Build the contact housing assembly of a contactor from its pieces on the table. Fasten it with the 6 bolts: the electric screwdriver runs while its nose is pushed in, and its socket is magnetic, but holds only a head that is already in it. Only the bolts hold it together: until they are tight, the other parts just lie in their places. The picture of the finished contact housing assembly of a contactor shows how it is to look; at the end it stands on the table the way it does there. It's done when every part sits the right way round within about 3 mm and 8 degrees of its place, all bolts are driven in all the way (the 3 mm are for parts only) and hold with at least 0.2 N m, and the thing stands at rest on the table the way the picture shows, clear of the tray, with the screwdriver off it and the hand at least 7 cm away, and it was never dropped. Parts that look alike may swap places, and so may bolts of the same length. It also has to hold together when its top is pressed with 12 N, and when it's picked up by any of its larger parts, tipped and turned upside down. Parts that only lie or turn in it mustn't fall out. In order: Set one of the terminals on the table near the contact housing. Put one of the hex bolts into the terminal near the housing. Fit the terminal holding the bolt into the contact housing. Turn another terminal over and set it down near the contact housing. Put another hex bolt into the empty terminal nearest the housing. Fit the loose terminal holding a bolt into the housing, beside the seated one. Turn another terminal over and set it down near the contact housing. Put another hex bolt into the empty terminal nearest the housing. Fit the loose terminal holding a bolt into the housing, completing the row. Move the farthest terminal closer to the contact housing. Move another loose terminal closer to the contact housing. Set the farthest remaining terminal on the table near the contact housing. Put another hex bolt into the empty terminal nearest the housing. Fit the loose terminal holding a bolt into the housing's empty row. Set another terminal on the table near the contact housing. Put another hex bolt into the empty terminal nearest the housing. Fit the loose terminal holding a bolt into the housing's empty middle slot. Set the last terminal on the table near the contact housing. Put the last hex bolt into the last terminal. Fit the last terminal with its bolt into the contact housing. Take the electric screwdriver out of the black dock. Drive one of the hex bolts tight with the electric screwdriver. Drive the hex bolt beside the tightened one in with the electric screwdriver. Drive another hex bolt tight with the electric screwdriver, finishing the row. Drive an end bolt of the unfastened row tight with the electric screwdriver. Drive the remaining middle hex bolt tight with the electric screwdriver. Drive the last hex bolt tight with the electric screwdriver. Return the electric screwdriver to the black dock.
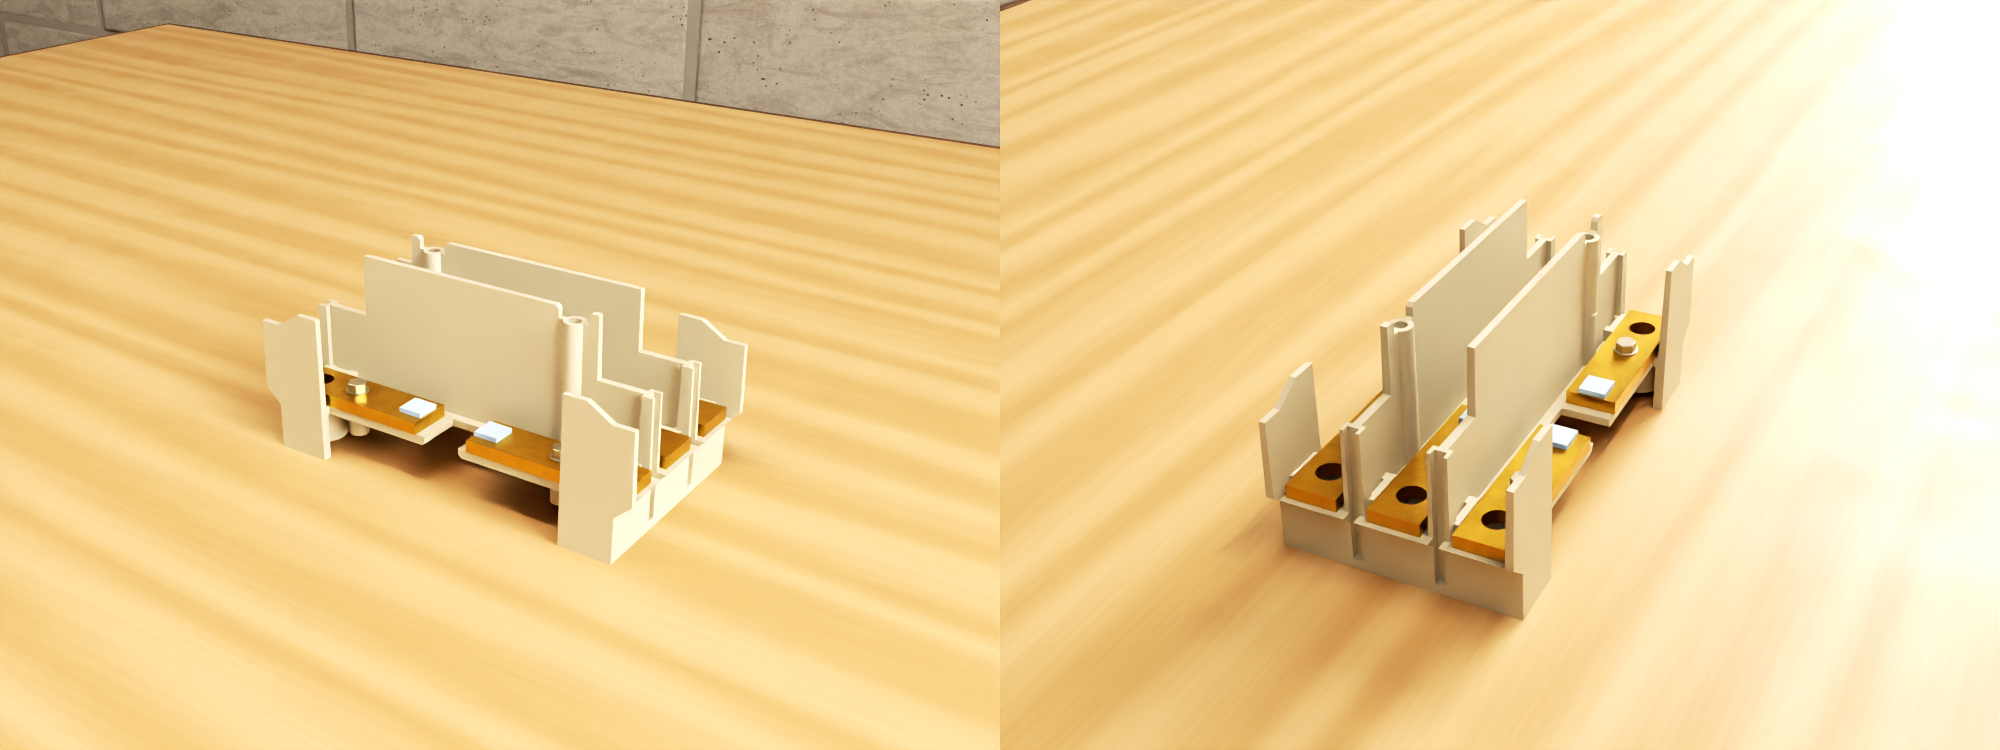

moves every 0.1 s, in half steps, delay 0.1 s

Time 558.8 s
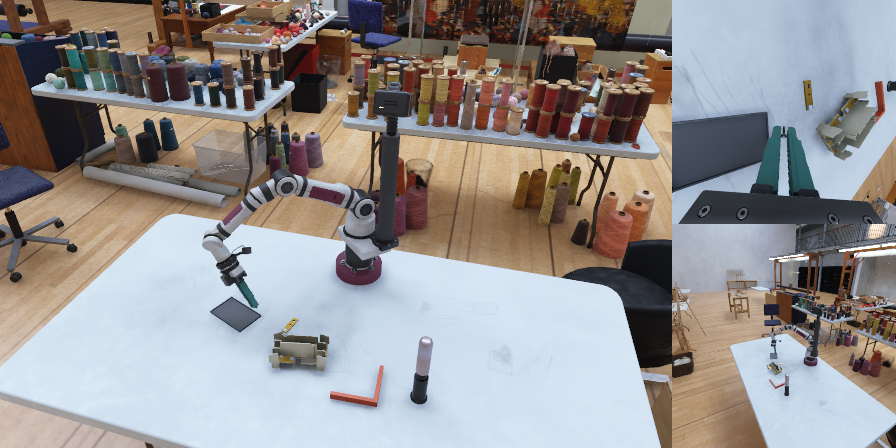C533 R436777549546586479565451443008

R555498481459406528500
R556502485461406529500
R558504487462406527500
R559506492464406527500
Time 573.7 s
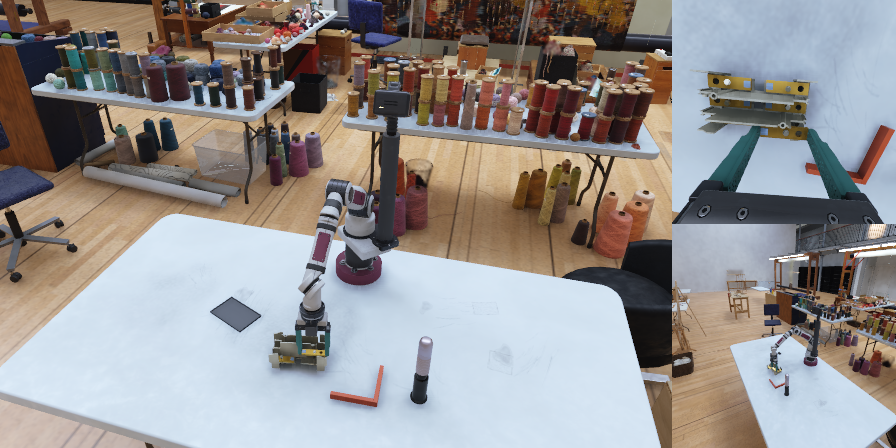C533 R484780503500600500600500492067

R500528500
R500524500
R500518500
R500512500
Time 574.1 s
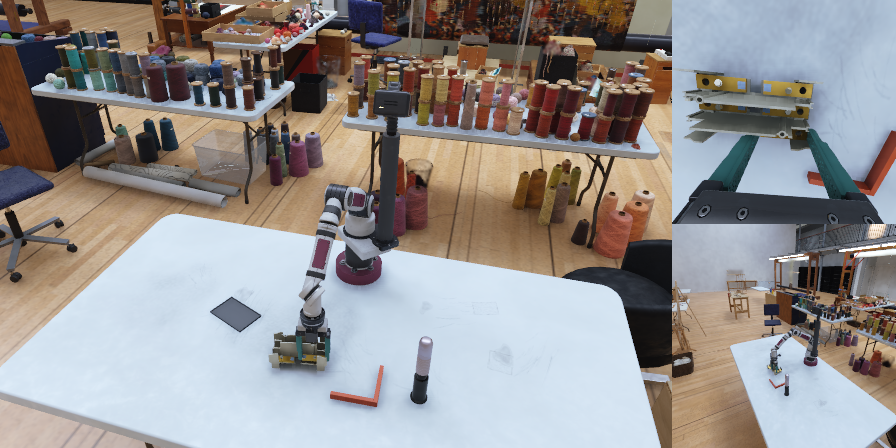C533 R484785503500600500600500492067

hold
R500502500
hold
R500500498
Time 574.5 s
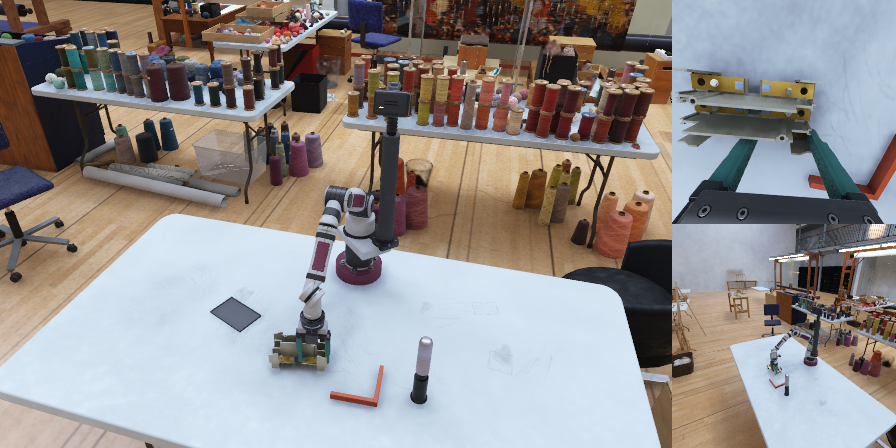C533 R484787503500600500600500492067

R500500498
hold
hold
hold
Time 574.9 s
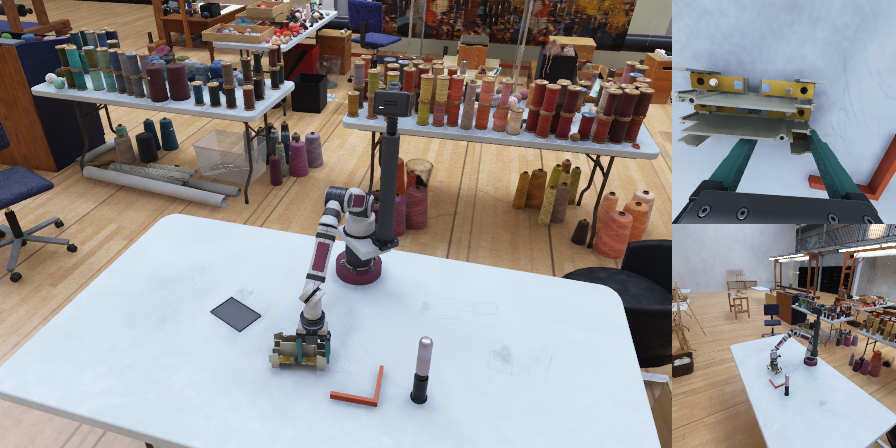C533 R484787503500600500600500492067

hold
hold
hold
hold
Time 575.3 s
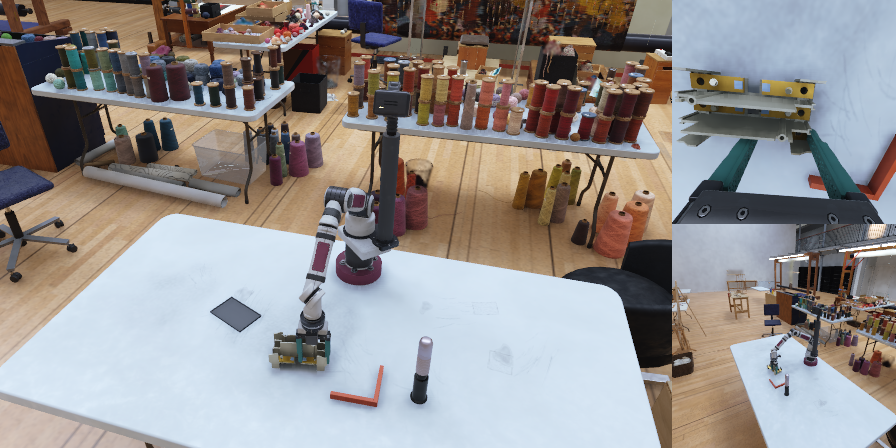C533 R484787503500600500600500492067

hold
hold
hold
hold
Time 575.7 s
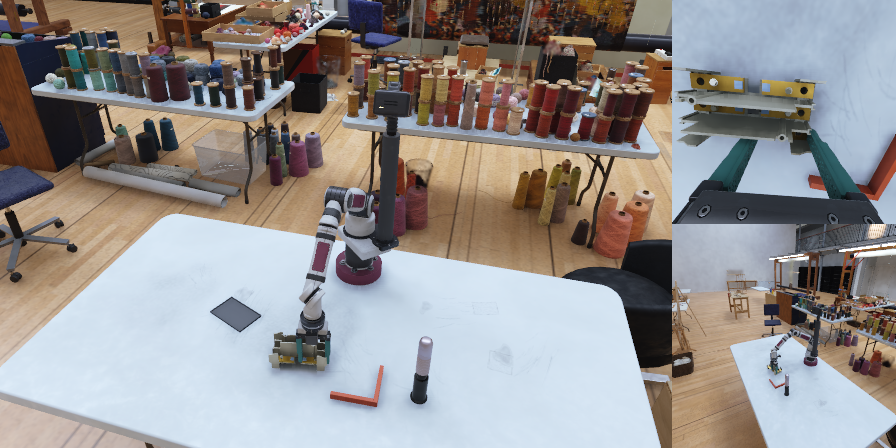C533 R484787503500600500600500492067

hold
hold
hold
hold
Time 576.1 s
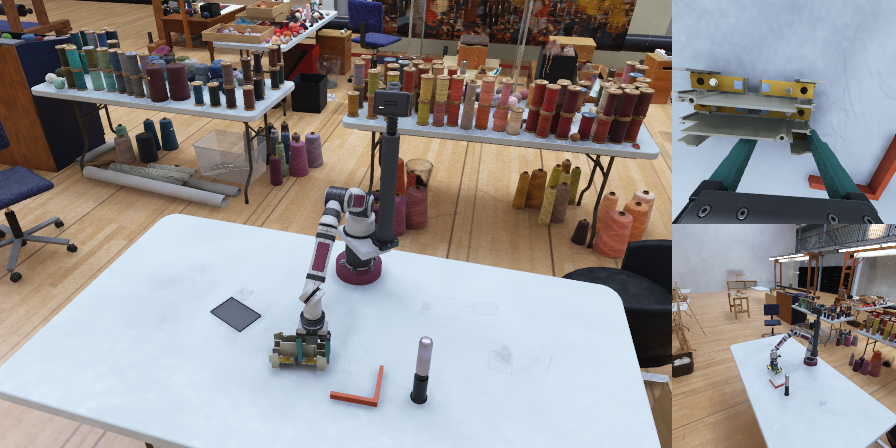C533 R484787503500600500600500492067

hold
R500502500
hold
R500502500
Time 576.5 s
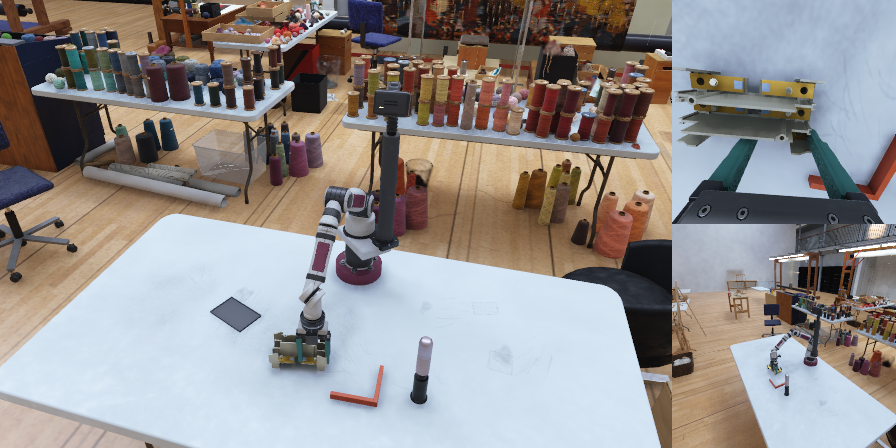C533 R484787503500600500600500492067

R500504500
hold
R502504500
hold
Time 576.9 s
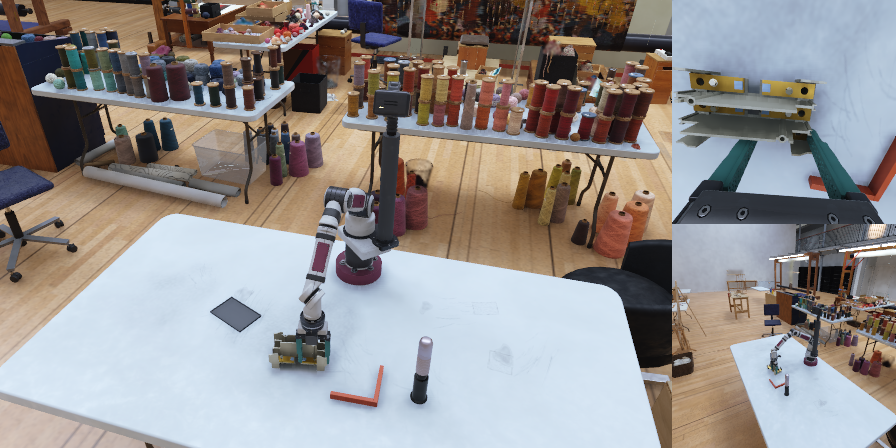C533 R484788503500600500600500492067

hold
hold
hold
hold
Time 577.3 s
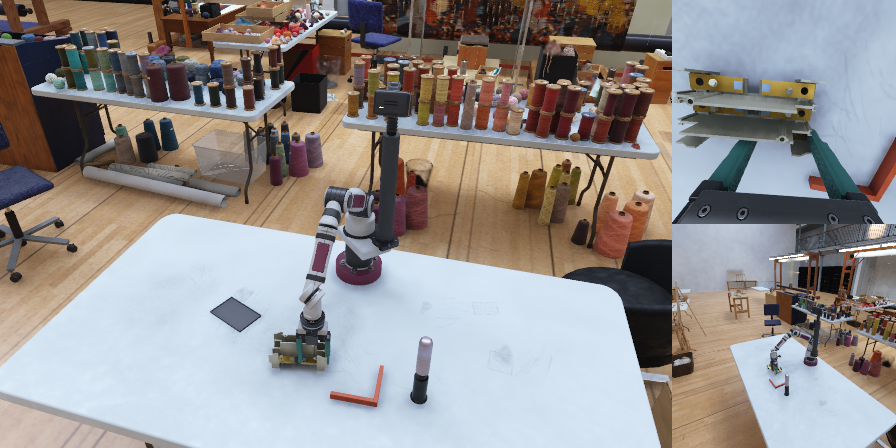C533 R484788503500600500600500492067

hold
hold
hold
hold
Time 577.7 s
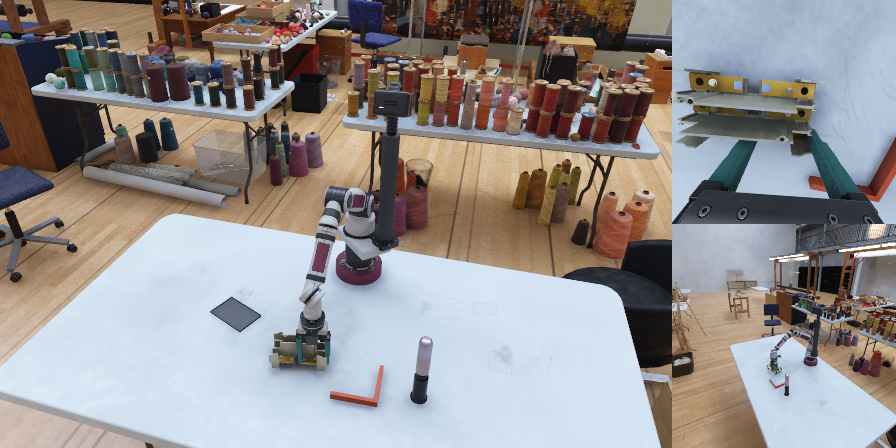C533 R484788503500600500600500492067

hold
hold
hold
hold
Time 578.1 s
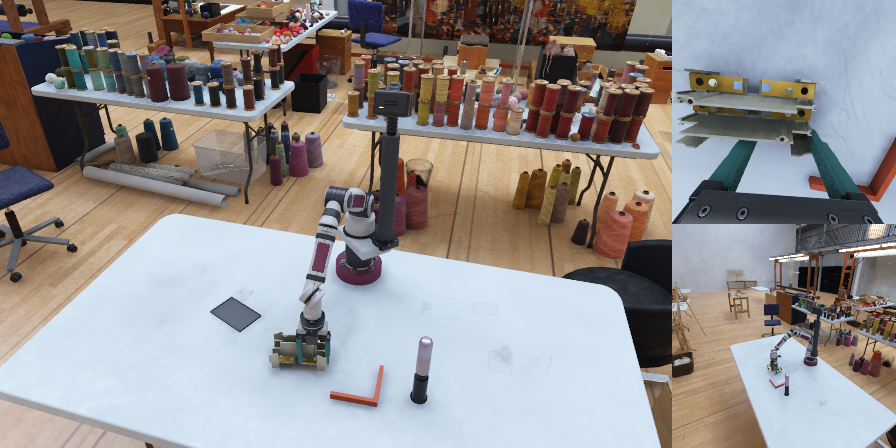C533 R484788503500600500600500492067

hold
hold
hold
hold
hold
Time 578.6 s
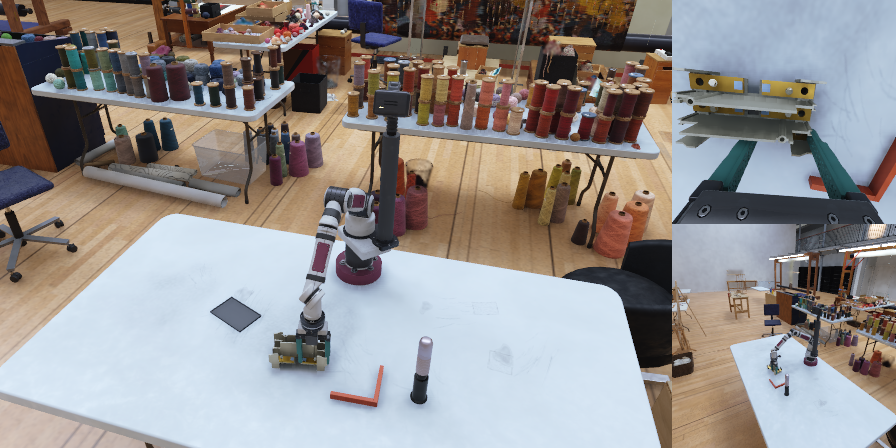C533 R484788503500600500600500492067

hold
hold
hold
hold
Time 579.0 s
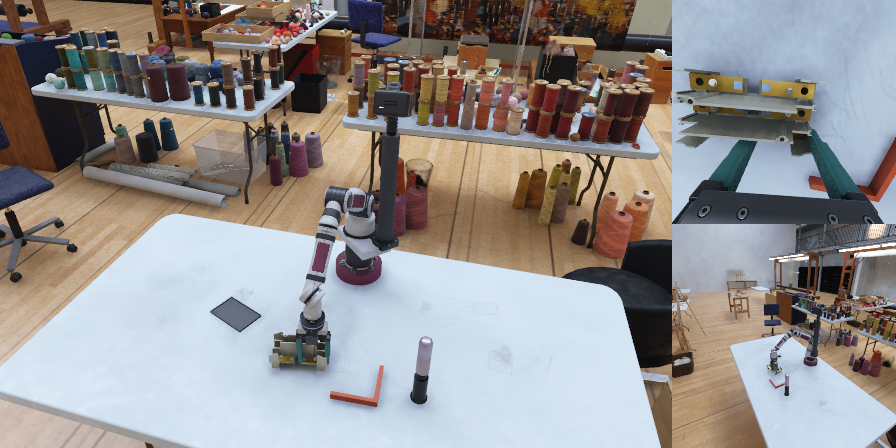C533 R484788503500600500600500492067

hold
hold
hold
hold
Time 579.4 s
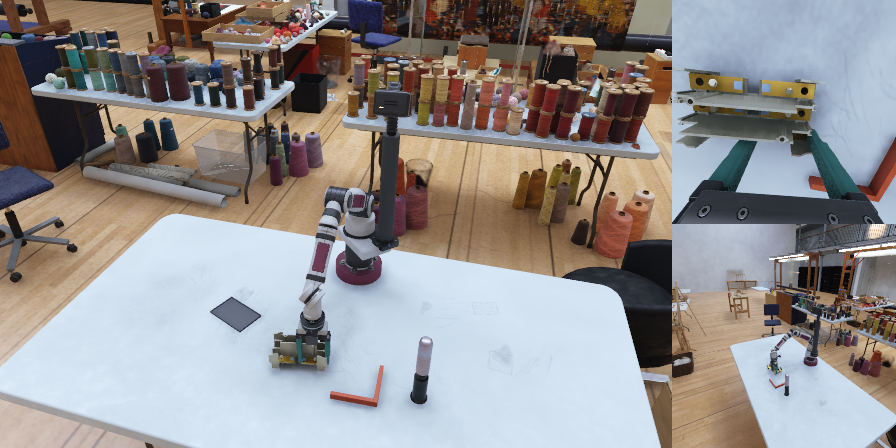C533 R484788503500600500600500492067

hold
hold
hold
hold
hold
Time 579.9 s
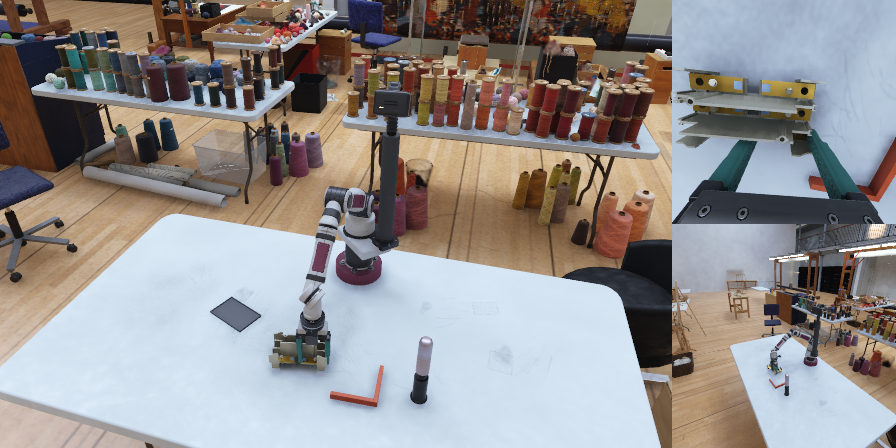C533 R484788503500600500600500492067

hold
hold
hold
hold
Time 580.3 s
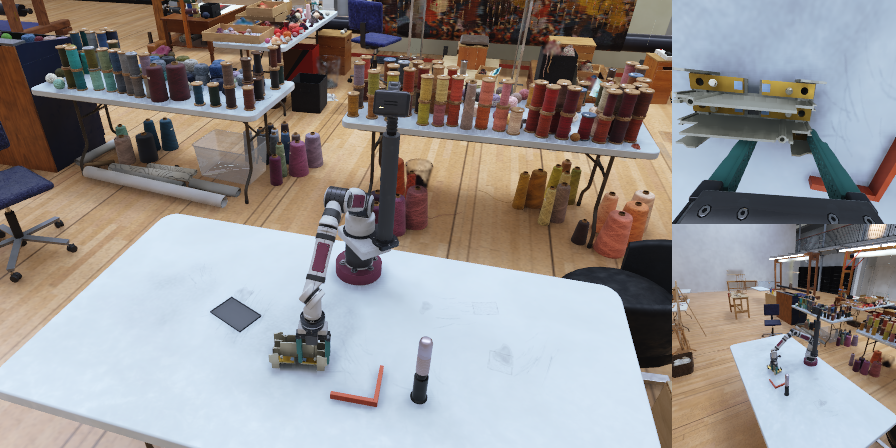C533 R484788503500600500600500492067

hold
hold
hold
hold
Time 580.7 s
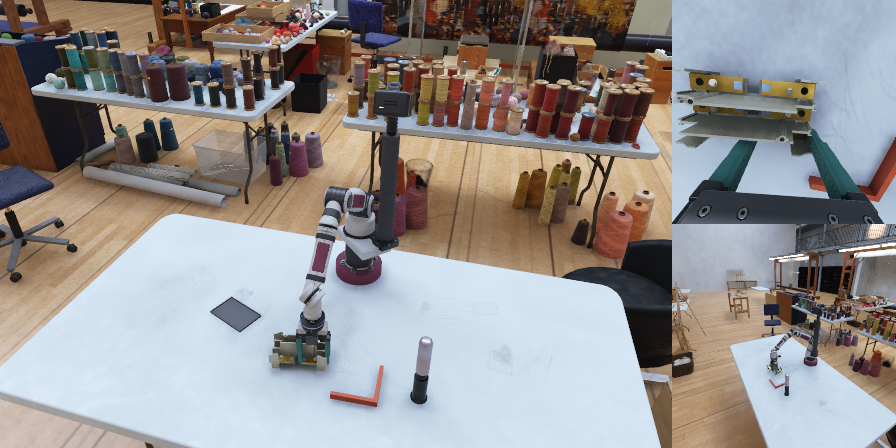C533 R484788503500600500600500492067

hold
hold
hold
hold
hold
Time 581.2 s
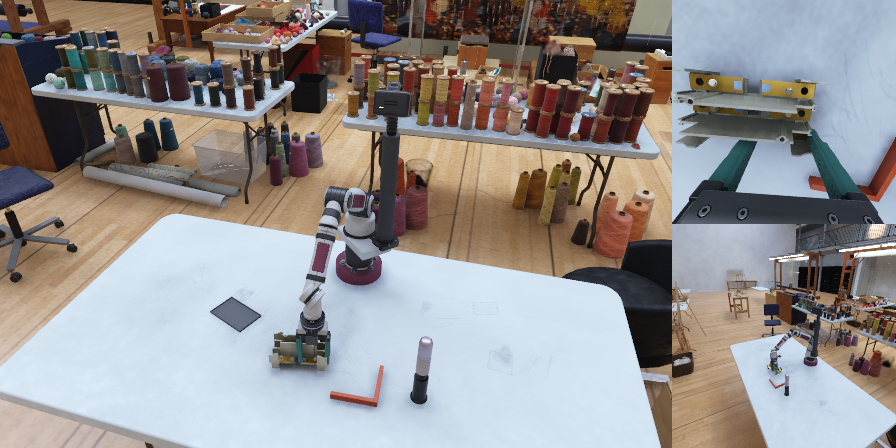C533 R484788503500600500600500492067

hold
hold
hold
hold
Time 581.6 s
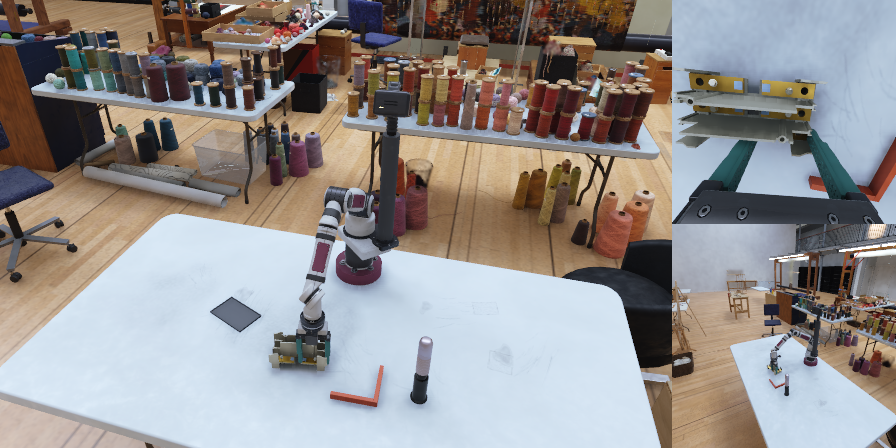C533 R484788503500600500600500492067

hold
hold
hold
R502502500500500500514
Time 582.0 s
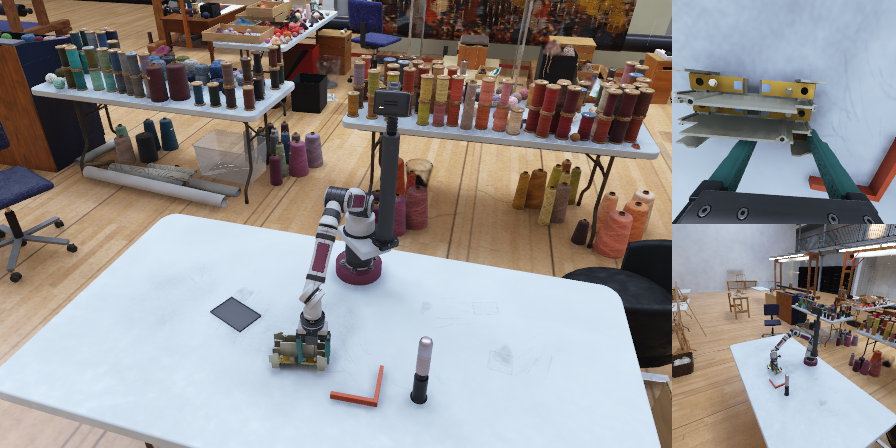C533 R484788503500600500600500492067

R502502500500500500508
hold
hold
hold
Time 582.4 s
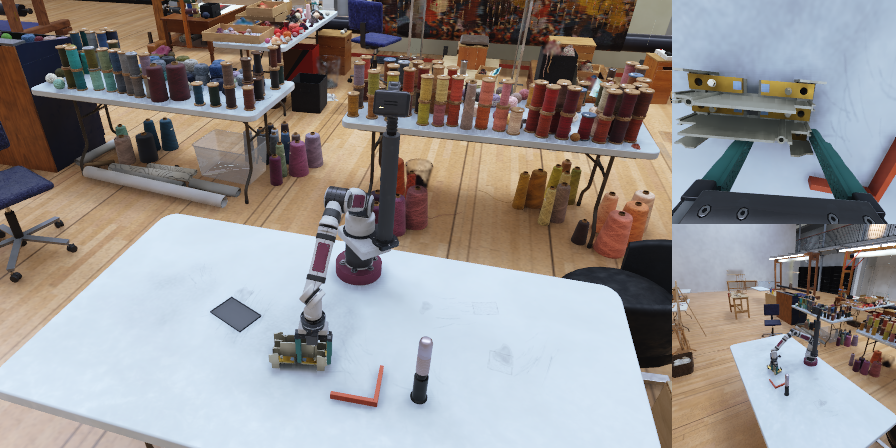C533 R484788503500600500600500492075

R500496498
R500490498
R500474500
R500460500
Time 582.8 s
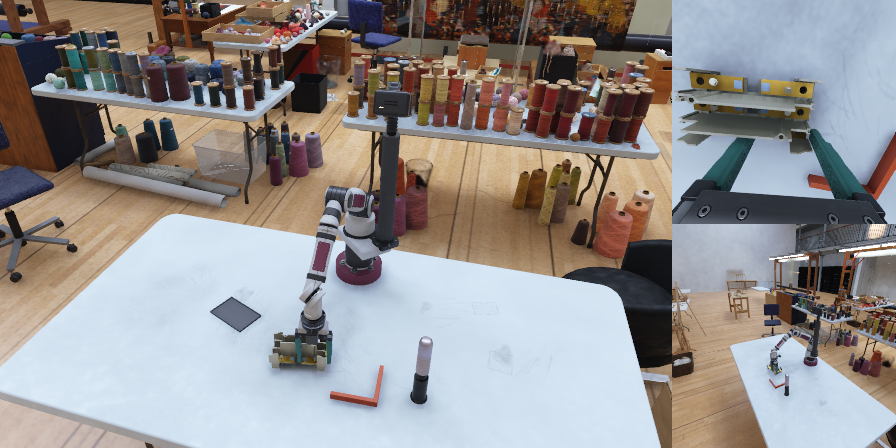C533 R484787503500600500600500492075

R498450500
R498442500
R502440500500498498500
R513440497498494498491
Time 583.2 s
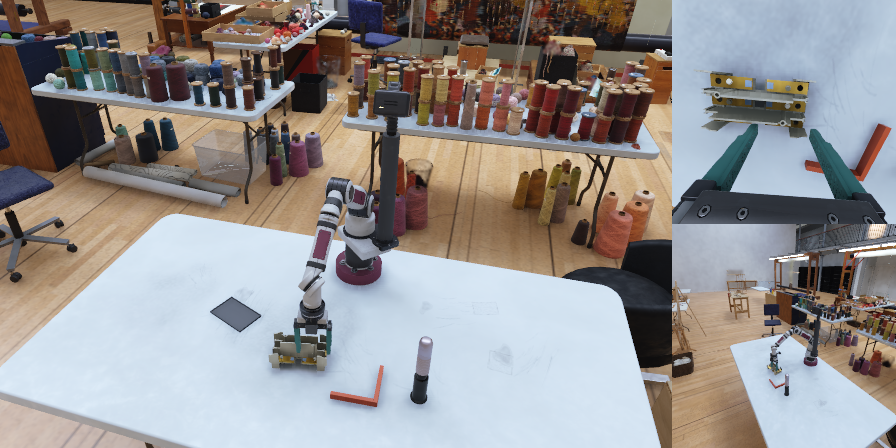C533 R484776503500600500600500492075

R533442488496486497500
R555446481493476494500
R574448477489468492500
R585450475488462489500
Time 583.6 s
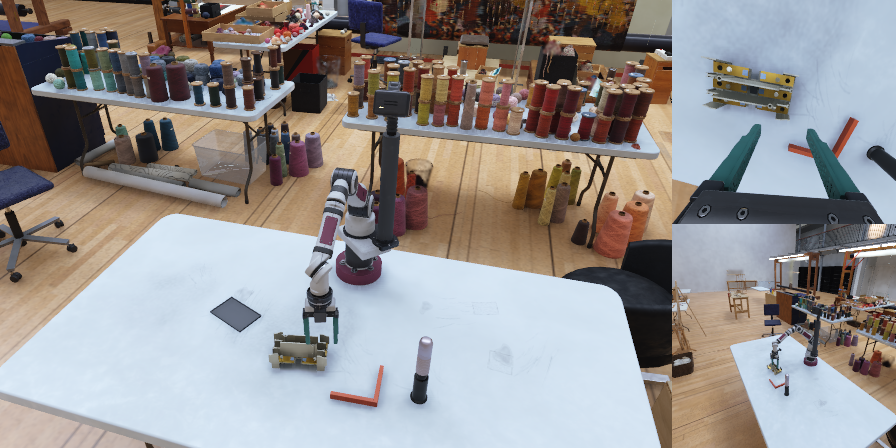C533 R492764500503600496600497505066

R592450472488460489500
R594452468486458489500
R594452468484458489500
R592452468484458489500
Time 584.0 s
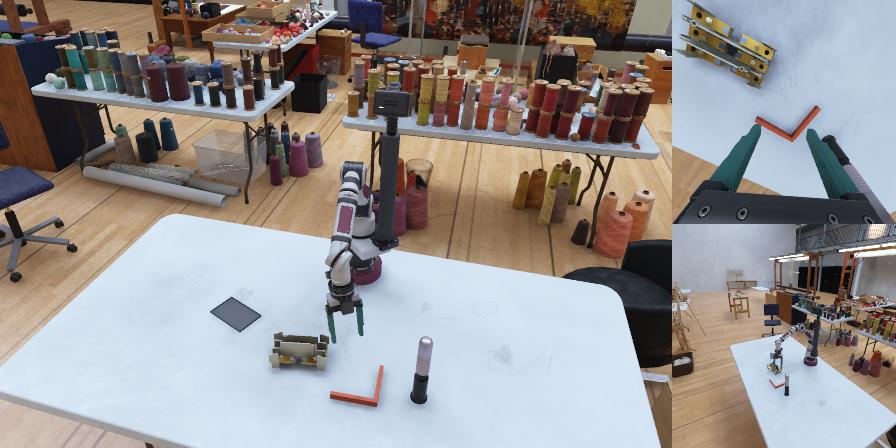C533 R511754494511599489594493533066

R592452470484458490500
R592452470482458490500
R592450470482458488500
R592450472482458488500
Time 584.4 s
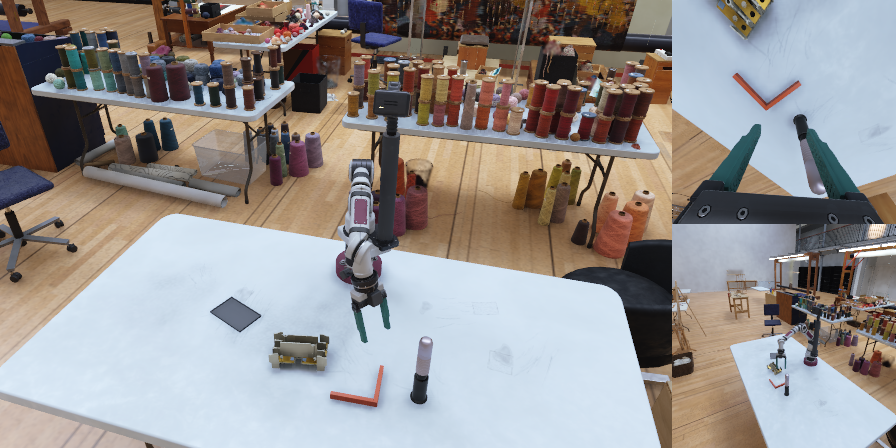C533 R530744488522596483580493560066

R594452472480458490500
R591458474482460490500
R574472477486466491500
R553488480489476494500
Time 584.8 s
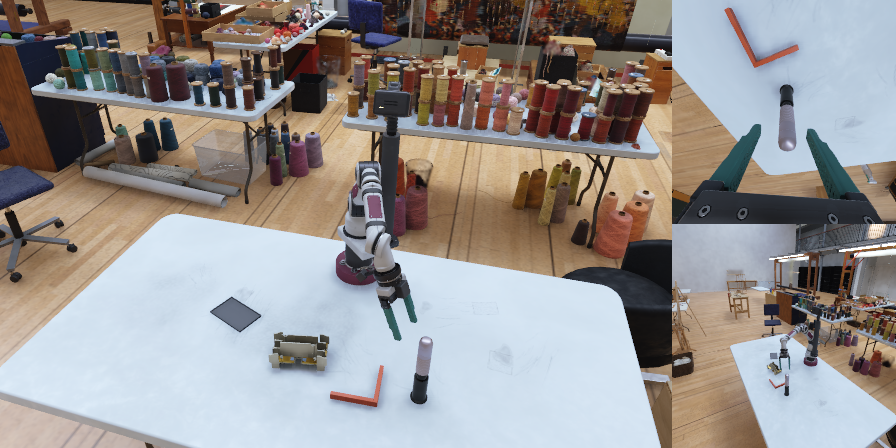C533 R548734483533592479559497581066

R531498486493488494500
R514502493
R503502496498500498500
R500502498498500500500
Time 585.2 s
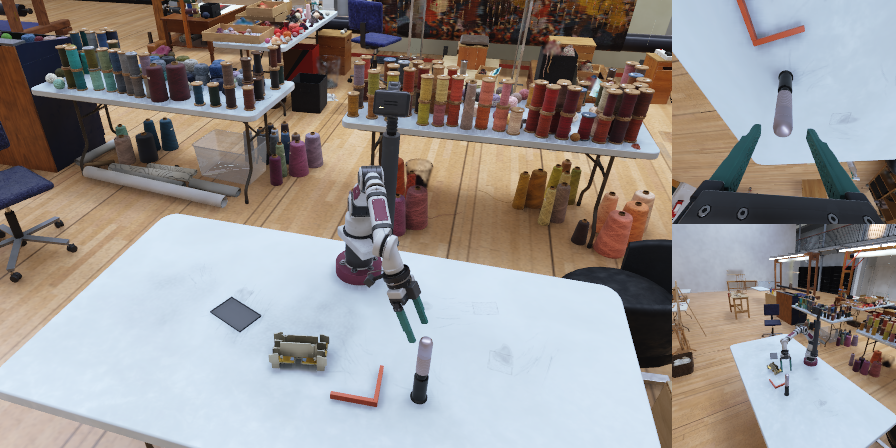C533 R554734481537590479552499585066

hold
hold
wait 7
R500502498
R502506498
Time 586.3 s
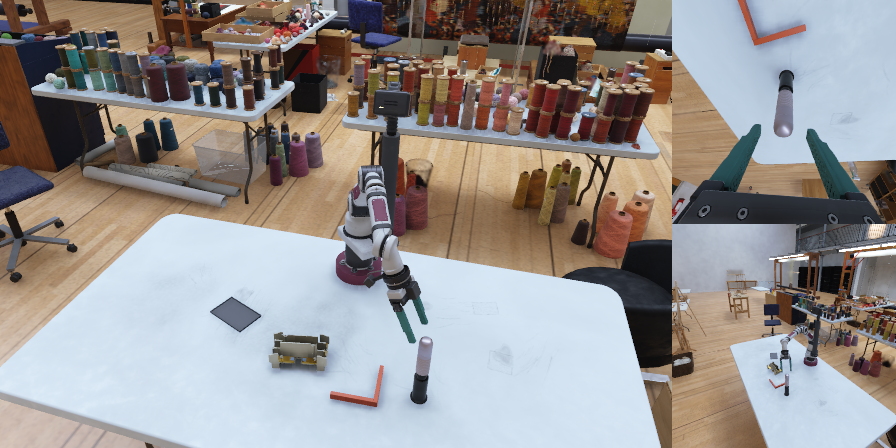C533 R554734480537590478552499585066

R507514495
R514526493
R518540490
R521552488
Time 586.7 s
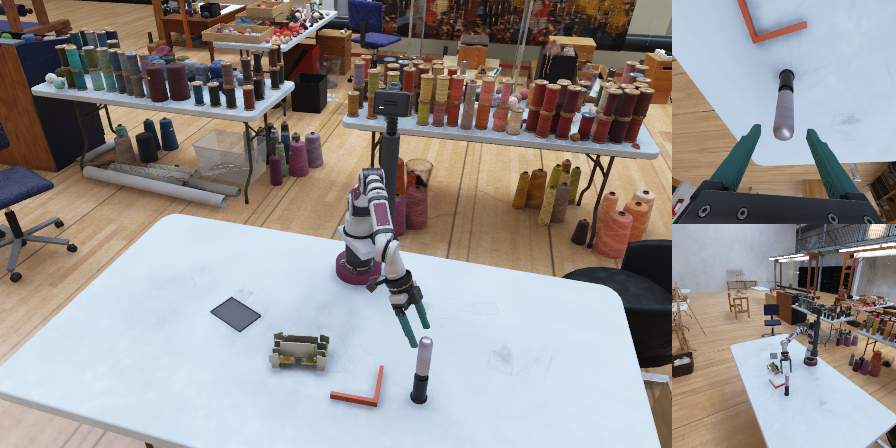C533 R556738479537590478552499585066

R523554486
R521552486
R517544489
R512536492
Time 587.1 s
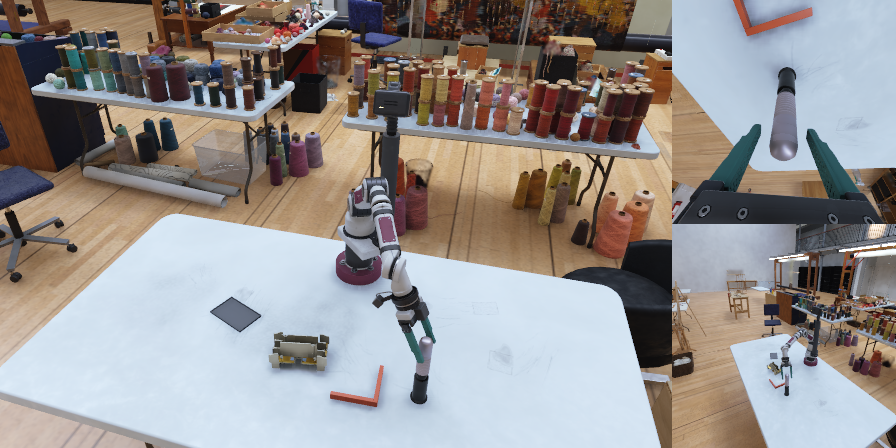C533 R560749477537590478552499585066

R509522494
R505512497
R502504498
hold
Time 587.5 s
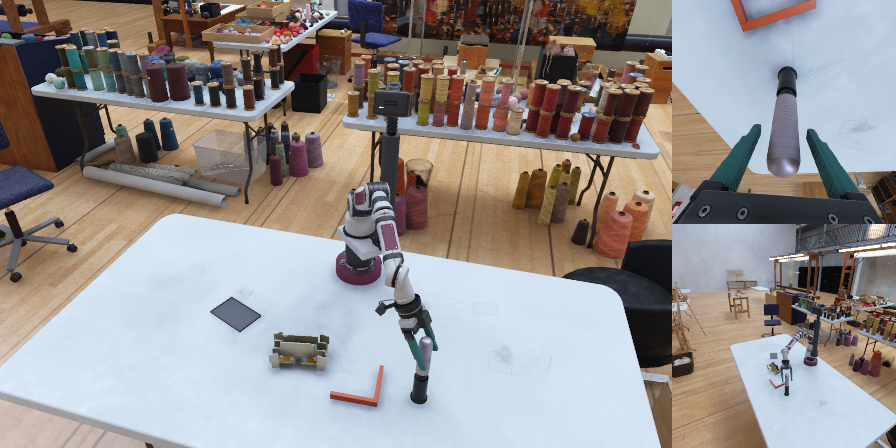C533 R562753476537590478552499585066

hold
R500498500500500500460
R500500500500500500460
R500500500500500500460
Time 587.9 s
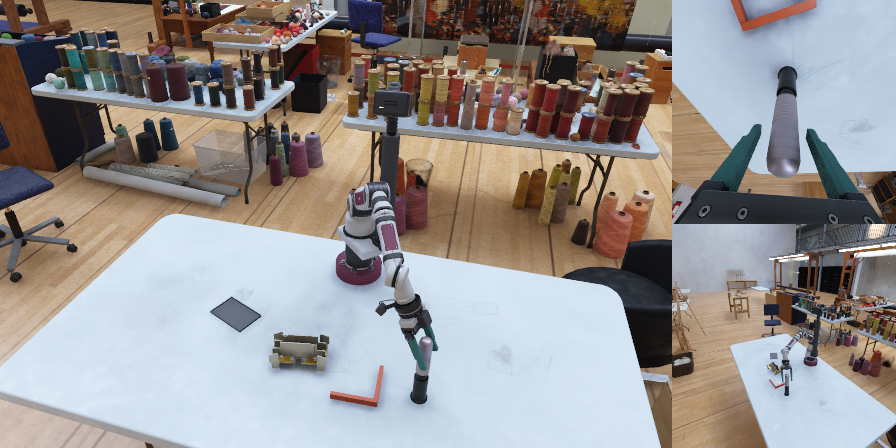C533 R562753476537590478552499585058

R500500500500500500460
R498500500500500500464
R498500500
hold
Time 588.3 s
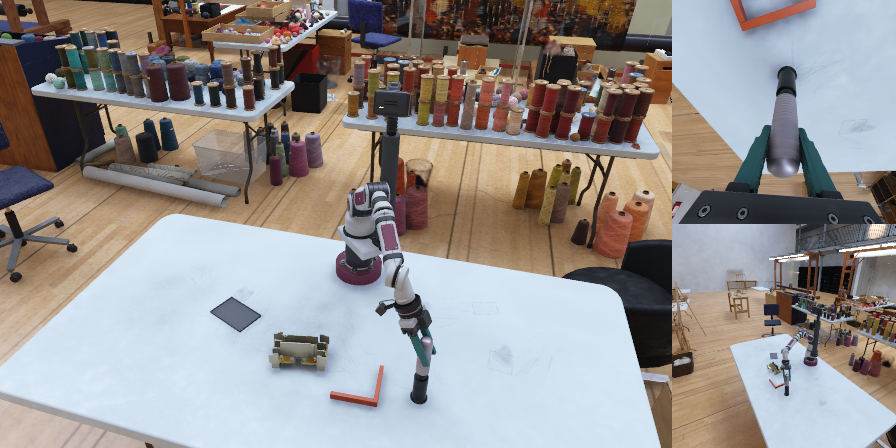C533 R562753476538590478552499585036

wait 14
R500496500
R500488498
R500472498
R500454500
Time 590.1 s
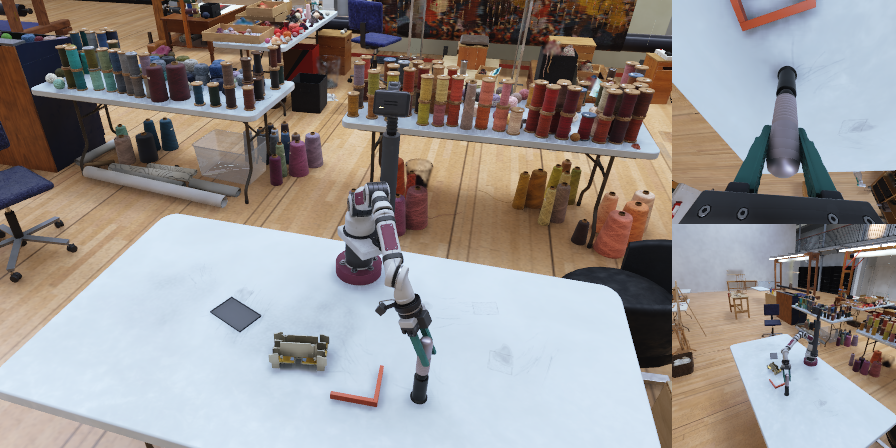C533 R562753476537590478552499585036

R500442500
R500438502
R500436502
R498438502
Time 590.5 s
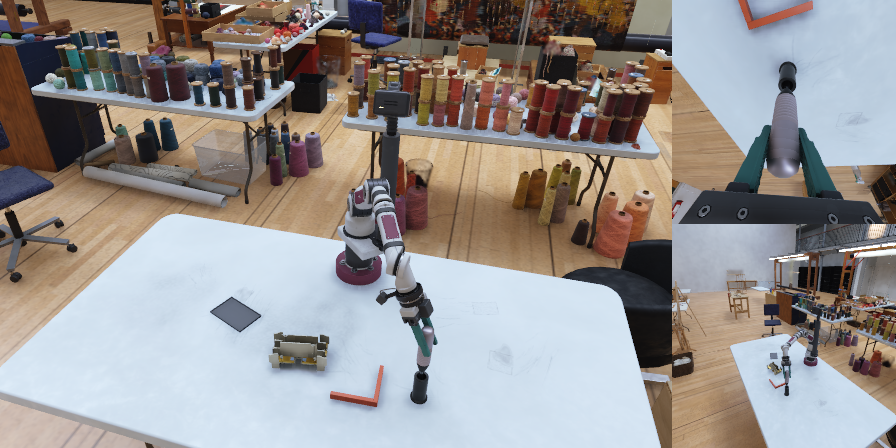C533 R562742476537590478552499585036

R494444501
R479452504500502500500
R455466509500506500500
R431482516500508500500
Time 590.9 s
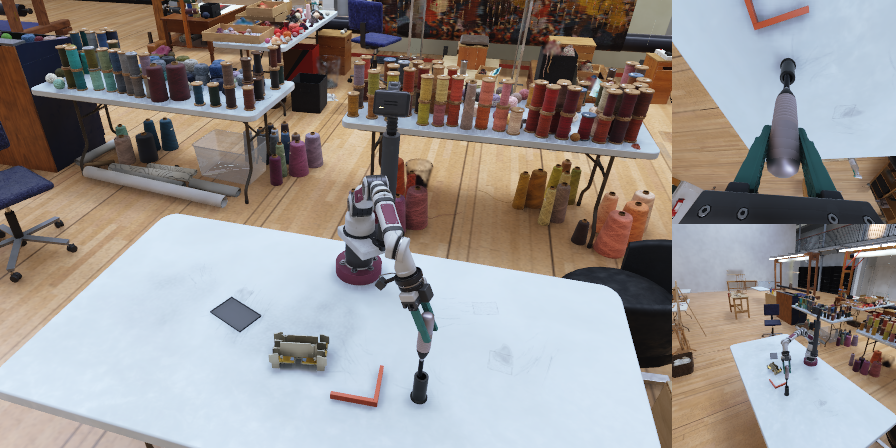C533 R560731476537590478553499585036

R412492523500510500500
R400496528502510500500
R398498530502512502500
R400500530502512502500
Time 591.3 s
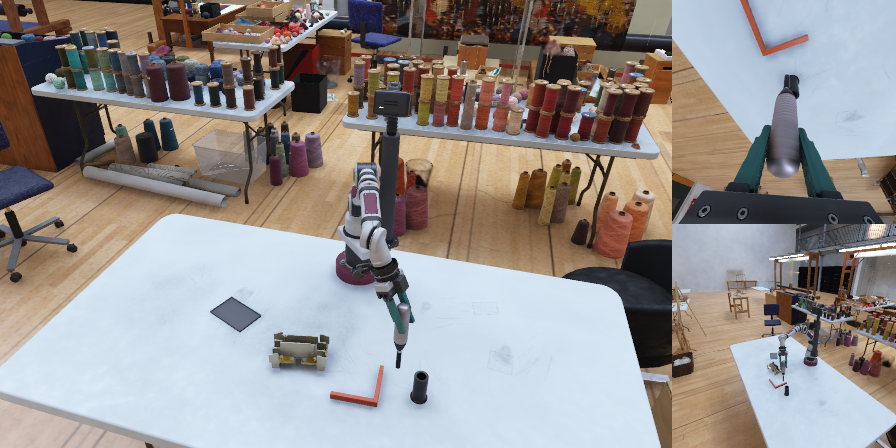C533 R543729480536590475558499581036

R400500530502512502500
R400500530502512500500
R396498528502512500500
R395498525502512500500
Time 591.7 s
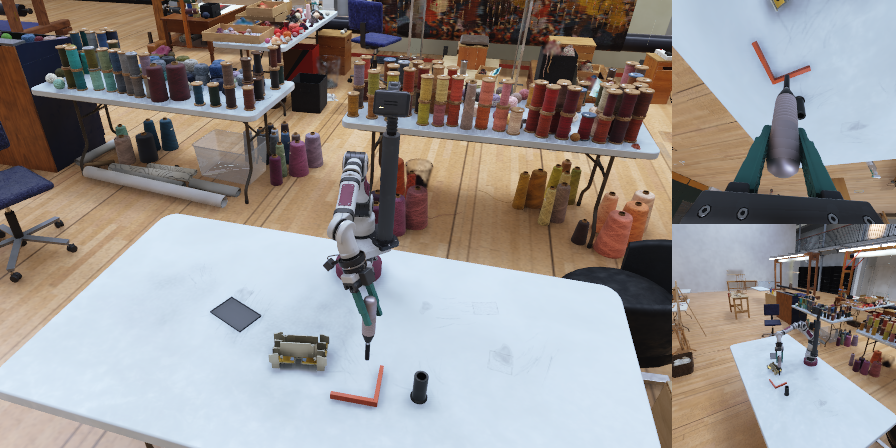C533 R520729487533590472566499575036

R392500527500512502500
R392502529500512502500
R392502529500512502500
R392500529502512500500
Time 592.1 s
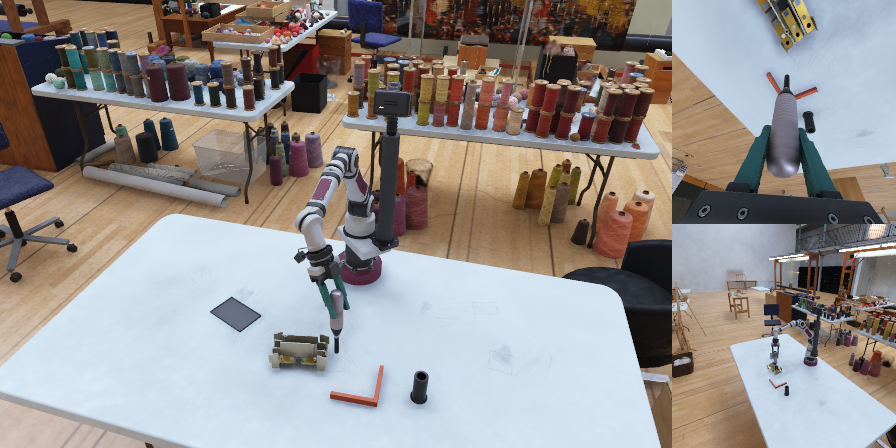C533 R501729492531590470571499570036

R392500527500512500500
R395500525500512500500
R399502524500512502500
R408504522500512502500
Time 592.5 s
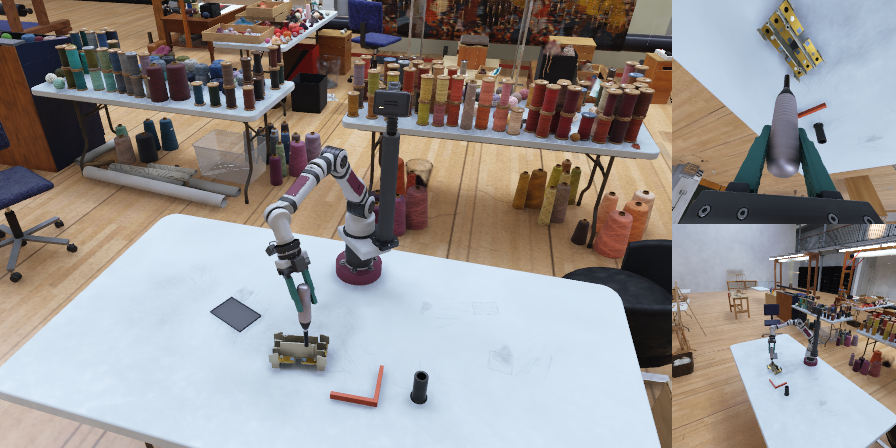C533 R477729498529590467577498563036

R425510517500510500500
R446512513500508500500
R472510508
R489504504
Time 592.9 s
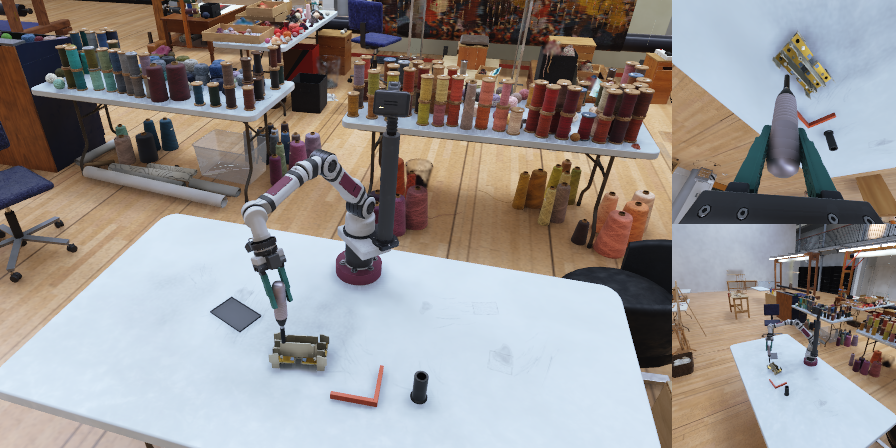C533 R464731501527590465581498559036

R496502501
hold
hold
hold
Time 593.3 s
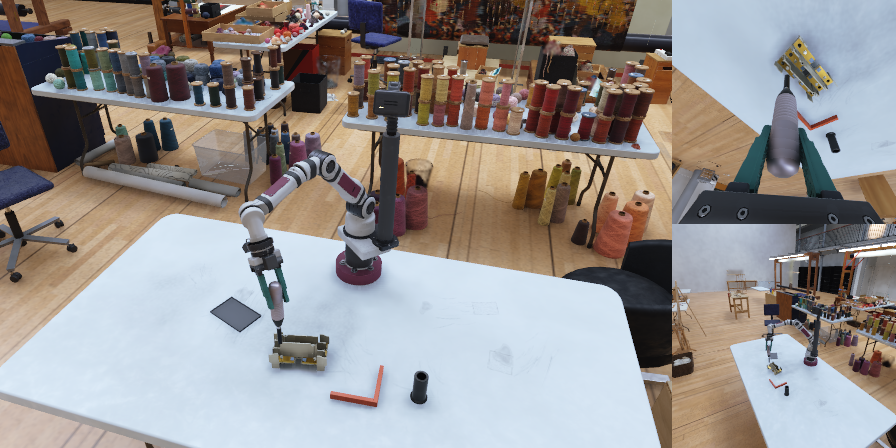C533 R462732502527590465581499558036

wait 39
R502498500
R502500498
R505508497502500502500
R505518497
R504528499
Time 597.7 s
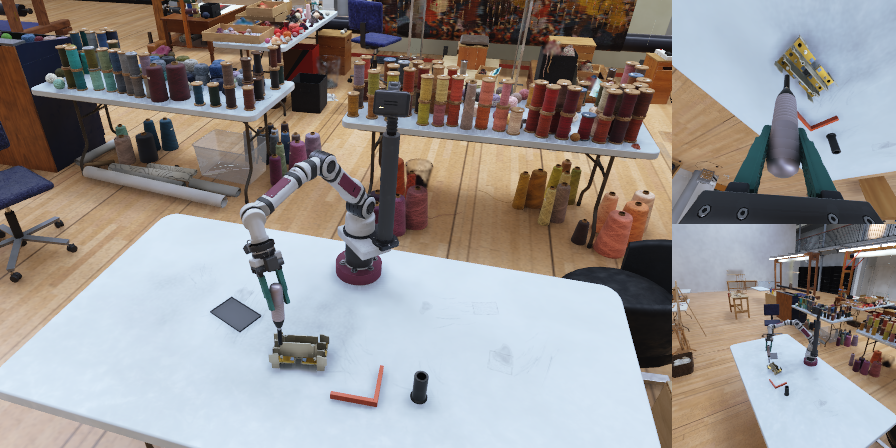C533 R463733501526590466581499558036

R502536500
R502540500
R500536500
R500528500
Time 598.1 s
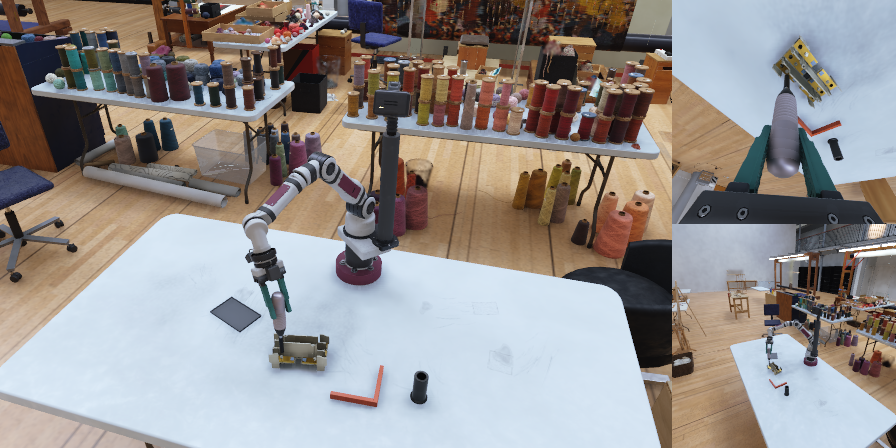C533 R463741501526590466581499558036

R500518500
R500512500
R500506500
R502502500
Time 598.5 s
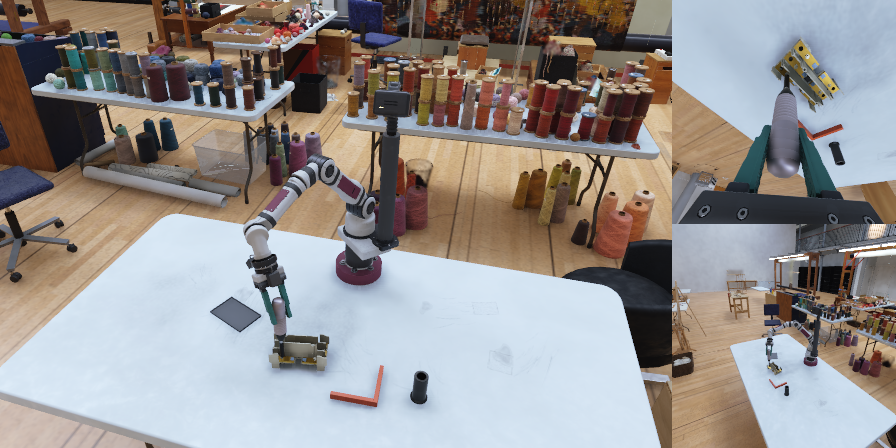C533 R463745501526590466581499558036

R504502501
R504502503
R503504505
R501504506
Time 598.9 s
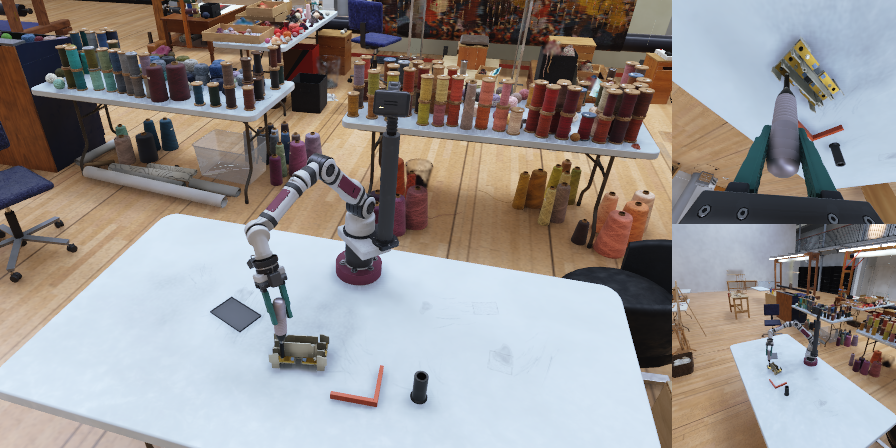C533 R464745501525590465581500558036

R497504505
R495502503
R494504499
R495504495
